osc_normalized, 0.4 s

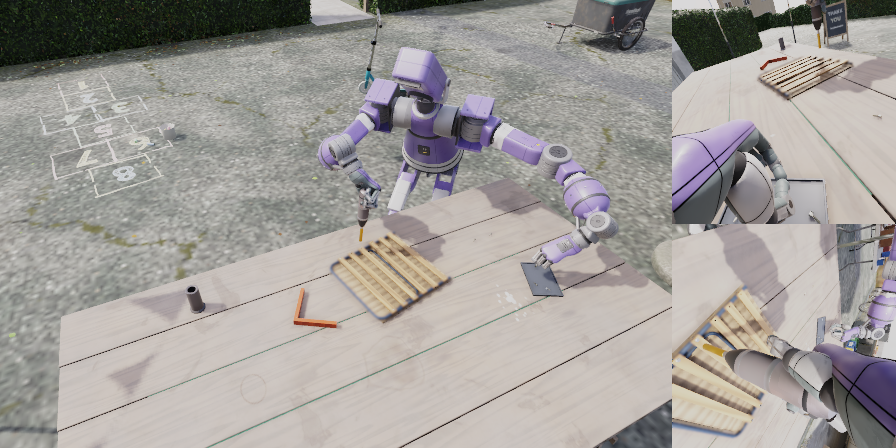R 656 -26 222, 74 25 -63, -56 75 -36, 0, tips 70 93 79, 21 38 85, 5 39 74, -12 43 47. L 456 526 53, -20 -22 -95, -74 67 0, 0, tips 18 -41 105, 19 -54 107, 6 -44 68, -10 -41 60. Base. Camera 1641 343 1063, -69 -33 -64, -42 91 -1

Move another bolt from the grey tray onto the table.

[0.000, 0.000, 0.000, 0.000, 0.000, 0.000, 1.00, 0.000, 0.000, 0.000, 0.000, 0.000, 0.000, 0.000, 0.000, 0.000, 0.000, 0.000, 0.000, -0.269, -0.376, 0.176, -0.004, 0.004, -0.362, 1.00, 0.000, 0.000, 0.000, 0.000, 0.000, 0.000, 0.000, 0.000, 0.000, 0.000, 0.000, 0.000, 0.000, 0.000, 0.000]
